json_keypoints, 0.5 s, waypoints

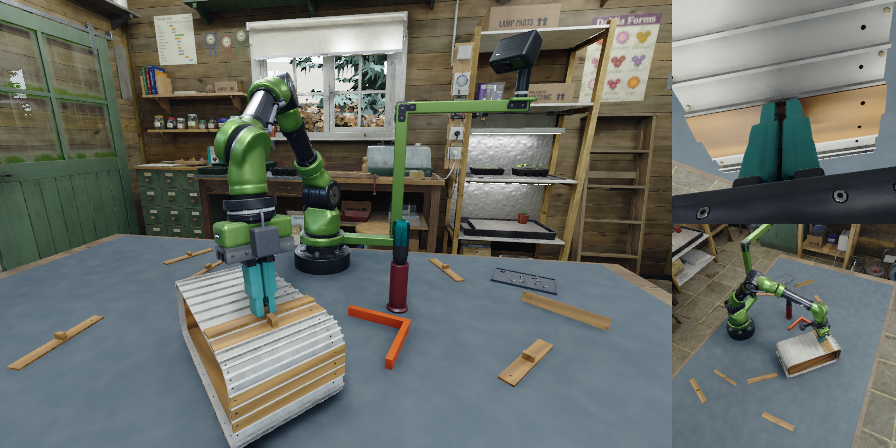R 495 26 141, 10 10 -99, -73 69 0, 7. Camera 864 198 366, -95 -17 -26, -18 98 0
{"arm": {"points": [484.0, 14.0, 260.2, 505.1, 16.6, 141.4, 485.7, 35.0, 141.4]}}

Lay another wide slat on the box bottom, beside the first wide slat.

{"arm": {"points": [497.1, 27.1, 255.5, 504.6, 19.9, 135.6, 490.0, 33.7, 135.5]}}
